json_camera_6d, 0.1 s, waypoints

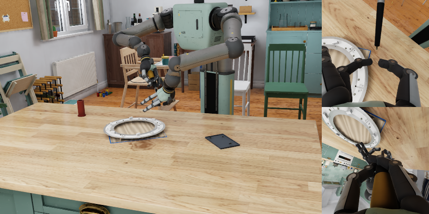R -50 -127 1938, 21 83 -51, 83 12 54, 21, tips 0 -2 143, 23 -7 141, 0 37 147, -23 -10 140. L 3 -9 1891, -23 53 82, 93 -13 35, 11, tips 0 15 129, 23 -102 129, 0 -14 131, -23 -102 129. Base. Camera 622, -4 -96 -28
{"right": {"position": [-0.050, -0.127, 1.938], "rotation": [-0.511, 0.538, 0.670, 0.833, 0.119, 0.540], "gripper": 0.021, "thumb": [0.000, -0.002, 0.143], "index": [0.023, -0.007, 0.141], "middle": [0.000, 0.037, 0.147], "ring": [-0.023, -0.010, 0.140]}, "left": {"position": [0.003, -0.009, 1.891], "rotation": [-0.294, -0.836, 0.464, 0.928, -0.134, 0.347], "gripper": 0.011, "thumb": [0.000, 0.015, 0.129], "index": [0.023, -0.102, 0.129], "middle": [0.000, -0.014, 0.131], "ring": [-0.023, -0.102, 0.129]}, "base": [0.000, 0.000, 0.000]}

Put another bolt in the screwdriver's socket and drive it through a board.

{"right": {"position": [-0.050, -0.128, 1.938], "rotation": [-0.516, 0.534, 0.670, 0.831, 0.121, 0.543], "gripper": 0.007, "thumb": [0.000, 0.014, 0.134], "index": [0.023, -0.008, 0.141], "middle": [0.000, 0.008, 0.140], "ring": [-0.023, -0.010, 0.140]}, "left": {"position": [0.019, 0.009, 1.873], "rotation": [-0.222, -0.827, 0.517, 0.951, -0.067, 0.301], "gripper": 0.013, "thumb": [0.000, 0.015, 0.129], "index": [0.023, -0.103, 0.128], "middle": [0.000, -0.014, 0.130], "ring": [-0.023, -0.102, 0.129]}, "base": [0.000, 0.000, 0.000]}
